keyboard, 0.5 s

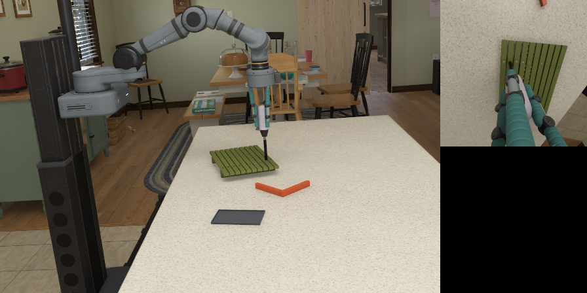R 123 443 1863, 0 100 0, -52 0 -86, 33. Base. Camera 631, -2 27 96, 100 8 0

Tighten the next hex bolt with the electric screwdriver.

> x33
